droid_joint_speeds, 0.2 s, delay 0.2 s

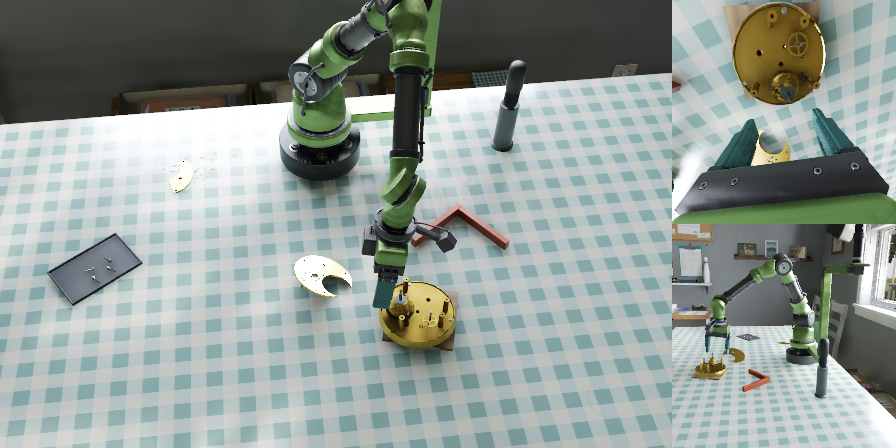R joints -49 33 -46 106 7 56 79, 414 67 843, 8 -12 -99, 98 -16 9, 76. Camera 1229 -98 1974, -64 7 -76, 11 99 0

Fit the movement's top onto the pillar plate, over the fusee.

[-0.11, -0.22, -0.06, 0.38, -0.31, -0.36, -0.32, 0.19]
